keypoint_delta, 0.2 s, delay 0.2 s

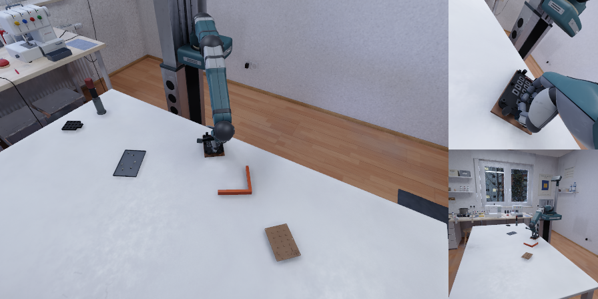R -30 767 763, -9 100 0, -4 0 100, 0, tips 17 38 107, 19 56 108, 6 44 74. Base. Camera 780, 1 71 70, 100 -2 0

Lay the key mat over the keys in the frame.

R500470500500500494500500505t500495500i499506500m500500500 B500500500
